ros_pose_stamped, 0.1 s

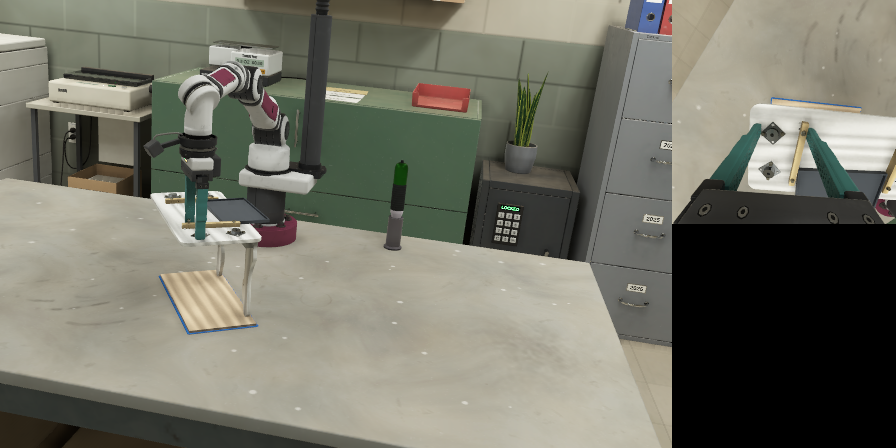R 544 11 204, -1 -1 -100, -81 -58 1, 66. Camera 1778 473 669, -94 -15 -32, -19 98 9
pose: {position: {x: 0.5440, y: 0.0110, z: 0.2043}, orientation: {x: 0.889, y: -0.457, z: -0.001, w: 0.004}}
gripper: {position: 0.0657}

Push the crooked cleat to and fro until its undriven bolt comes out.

pose: {position: {x: 0.5442, y: 0.0120, z: 0.2044}, orientation: {x: 0.892, y: -0.453, z: -0.002, w: 0.005}}
gripper: {position: 0.0548}
